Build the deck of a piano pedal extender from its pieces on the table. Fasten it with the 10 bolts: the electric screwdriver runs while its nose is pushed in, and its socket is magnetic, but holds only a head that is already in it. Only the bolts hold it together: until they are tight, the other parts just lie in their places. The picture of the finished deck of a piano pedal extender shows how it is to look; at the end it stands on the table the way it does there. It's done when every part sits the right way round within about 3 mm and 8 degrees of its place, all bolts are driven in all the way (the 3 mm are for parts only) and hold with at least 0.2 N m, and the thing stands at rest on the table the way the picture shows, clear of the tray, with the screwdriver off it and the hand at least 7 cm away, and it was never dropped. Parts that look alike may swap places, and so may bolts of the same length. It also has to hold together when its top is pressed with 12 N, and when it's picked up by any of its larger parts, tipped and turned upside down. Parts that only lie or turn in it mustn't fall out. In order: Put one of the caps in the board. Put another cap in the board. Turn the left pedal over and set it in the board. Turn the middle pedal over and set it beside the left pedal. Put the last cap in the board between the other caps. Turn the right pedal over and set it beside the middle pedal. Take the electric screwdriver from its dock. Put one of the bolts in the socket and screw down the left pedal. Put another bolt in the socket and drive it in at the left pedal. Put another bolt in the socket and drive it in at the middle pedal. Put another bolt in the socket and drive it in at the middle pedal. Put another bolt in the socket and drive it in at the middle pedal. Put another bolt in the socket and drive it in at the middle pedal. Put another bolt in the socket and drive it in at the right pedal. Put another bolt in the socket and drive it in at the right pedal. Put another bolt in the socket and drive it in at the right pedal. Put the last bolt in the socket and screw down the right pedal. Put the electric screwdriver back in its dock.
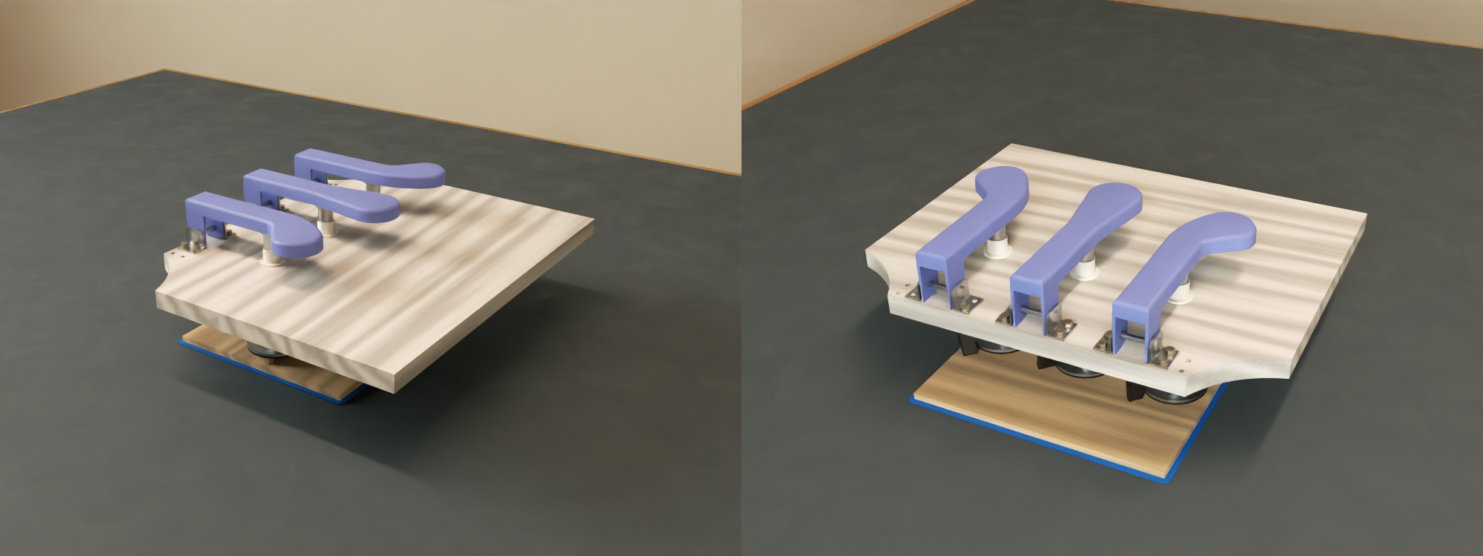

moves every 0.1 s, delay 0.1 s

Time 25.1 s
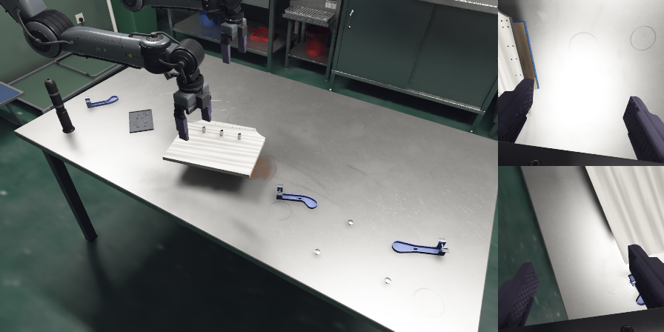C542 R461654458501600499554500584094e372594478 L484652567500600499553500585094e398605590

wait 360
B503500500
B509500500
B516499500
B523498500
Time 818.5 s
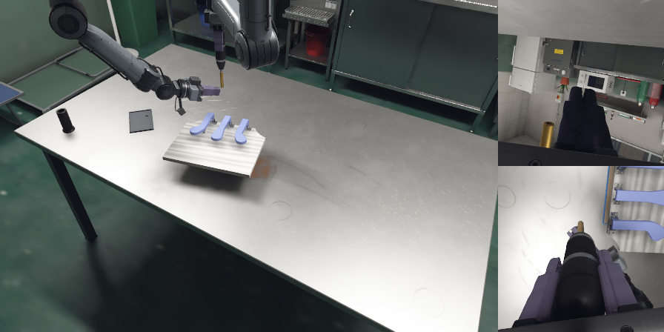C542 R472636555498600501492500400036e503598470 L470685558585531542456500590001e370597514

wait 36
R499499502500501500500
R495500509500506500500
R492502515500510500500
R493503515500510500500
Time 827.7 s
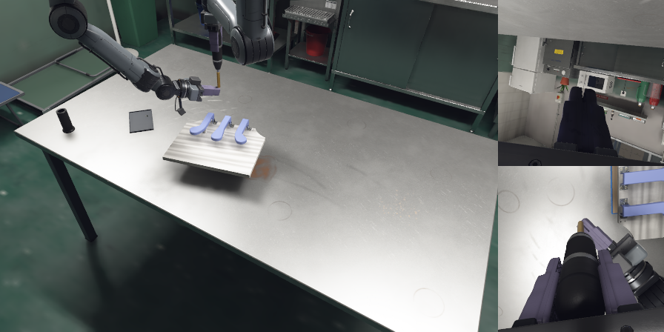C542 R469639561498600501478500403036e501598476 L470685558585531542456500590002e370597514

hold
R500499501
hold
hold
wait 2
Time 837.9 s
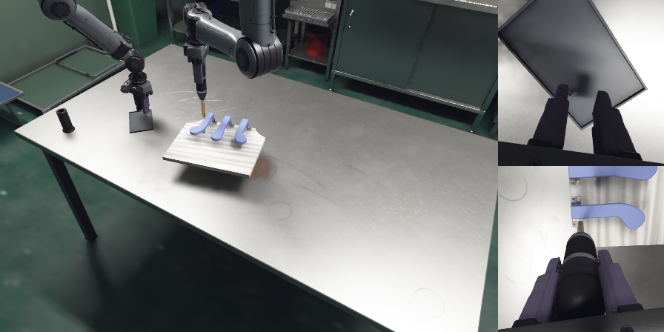C542 R456657536497600500484500401036e504597457 L388716570497600495420501560027e353591536

R501504500 L499497502500537499500
L499496502500540500500
R501500501 L499497501501541500500
R501501500 L499497500500541500500
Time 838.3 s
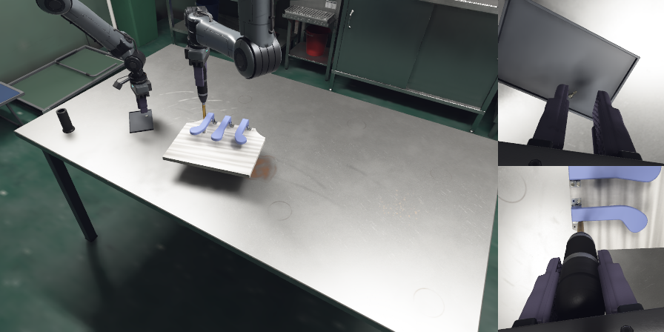C542 R456659536497600500484500401036e503597457 L387714571496600497457501590027e351588540

L499497501500541501500
R500500500 L500501501500534501500
R501500500 L500508500500523501500
R501500500 L500508500500512500500
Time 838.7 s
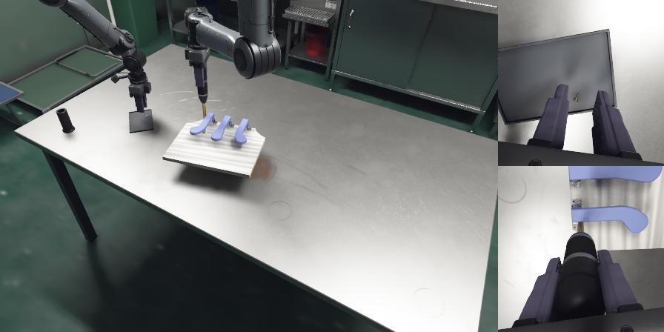C542 R456660536497600500484500401036e503597457 L386714572494600501515500599027e349585547

R500500500 L500503500500504500500
hold
R500499501 L500500500
hold
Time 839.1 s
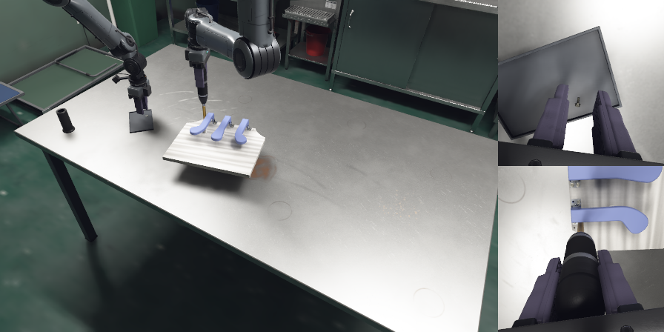C542 R456660536497600500484500401036e503597457 L385716572494600501526500597027e351586548

hold
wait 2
R500500500
R500500500
hold
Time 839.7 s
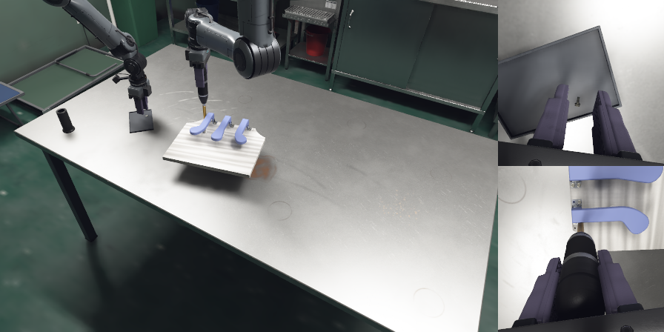C542 R457660536497600500484500401036e503597457 L386716572494600501525500597027e351586548

hold
R500500500
hold
hold
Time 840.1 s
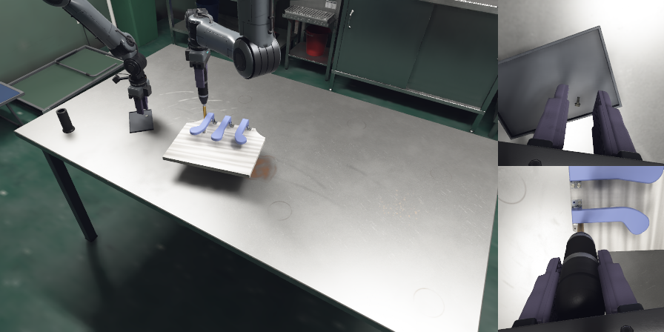C542 R457661536497600500484500401036e503597457 L386716572494600501525500597027e351586548

hold
hold
hold
hold
